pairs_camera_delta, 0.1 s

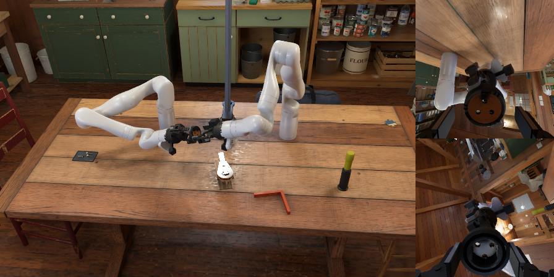R -66 -22 1766, 76 -8 -65, 60 46 65, 66. L -31 -24 1738, -76 8 65, -51 54 -67, 84. Camera 2060, -4 -80 -60

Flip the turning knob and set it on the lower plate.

R: position x=+0 y=+0 z=+0 grip=-8 | L: position x=-7 y=-1 z=+7 rotation rx=+0.0 ry=+0.0 rz=+0.1
